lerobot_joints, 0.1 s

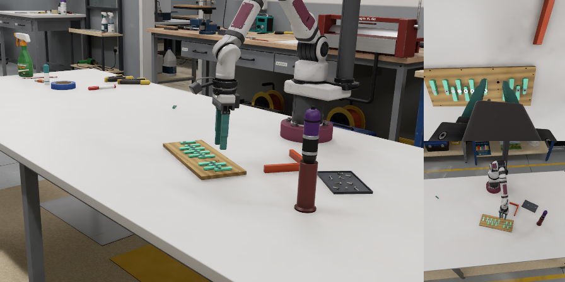R joints -6 40 101 -14 45 -158, 419 37 821, 2 -3 -100, 43 90 -2, 36. Camera 1346 1030 1213, -64 -71 -27, -75 66 2
{"j1.pos": -6.0, "j2.pos": 39.9, "j3.pos": 100.6, "j4.pos": -14.3, "j5.pos": 45.0, "j6.pos": -157.8, "grip.pos": 45}

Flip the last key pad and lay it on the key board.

{"j1.pos": -0.6, "j2.pos": 35.3, "j3.pos": 108.2, "j4.pos": -14.5, "j5.pos": 41.2, "j6.pos": -153.6, "grip.pos": 45}
